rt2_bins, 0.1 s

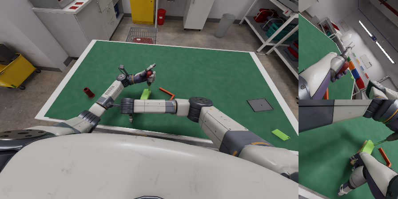R 348 153 28, -27 -1 -96, 96 2 -27, 72, tips 15 -12 123, 15 105 124, 6 44 74, -10 40 66, -21 39 60. L 521 30 208, -48 -86 19, -88 48 -3, 0, tips 65 -97 79, 21 -36 82, 5 -30 72, -11 -29 67, -29 -44 76. Base. Head 9 60. Camera 115 10 659, 50 8 -87, 15 -99 0

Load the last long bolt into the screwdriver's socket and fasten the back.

0 128 128 128 128 128 128 65 128 128 128 128 128 128 128 128 128 128 128 128 128 128 128 128 128 127 128 128 128 255 128 128 128 128 128 128 128 128 128 128 128 128 128 128 128 128 128 128 128 128
